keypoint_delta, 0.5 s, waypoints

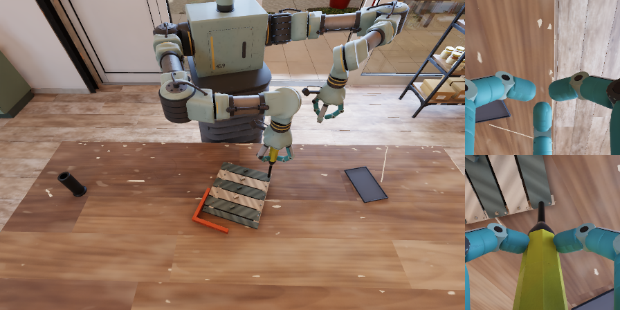R 137 607 479, 0 100 0, 88 0 47, 25, tips 0 -22 132, 18 9 133, -16 10 133. L 337 572 640, 0 100 -1, -45 0 90, 15, tips 0 15 133, 14 -8 133, -14 -8 133. Base. Camera 748, -1 78 63, 100 1 0

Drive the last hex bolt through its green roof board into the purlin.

R499503500514500507488500494t500510494i488491491m513492491 L500500500502500496498501504t500500500i500500500m500500500 B500500500
